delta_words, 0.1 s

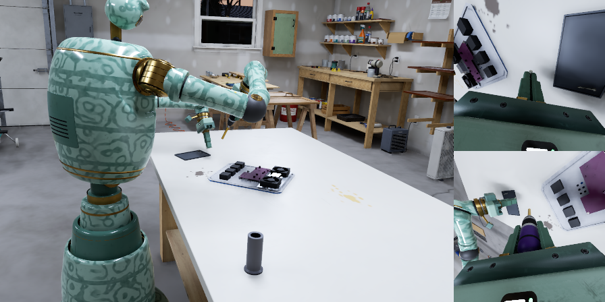R 44 308 1587, -35 87 36, 61 50 -62, 32. L -67 490 1738, 23 89 -40, -36 46 81, 2. Base. Camera 557, 1 28 96, 100 -4 0

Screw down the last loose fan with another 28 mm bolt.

R up 1 tipaway 0 close 32 L right 6 up 5 near 14 tipnear 9 ccw 15 tipleft 3 close 2 B500500500
